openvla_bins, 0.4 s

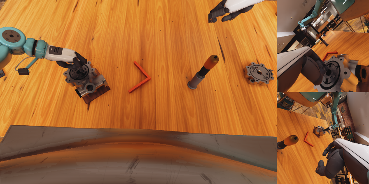R 265 -240 444, -10 5 99, -98 16 -11, 10, tips 17 30 107, 18 64 108, 7 44 74. L -236 -97 558, 32 35 88, -95 18 27, 0, tips 20 -44 80, 19 -40 121, 6 -44 74. Base. Head 3 66. Camera 594, 0 -40 -92

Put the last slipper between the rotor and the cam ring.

128 128 128 128 128 128 25 128 128 128 128 128 128 128 128 128 128 124 118 128 128 128 0 128 128 128 127 124 130 128 128 128 128 128 128 128 128
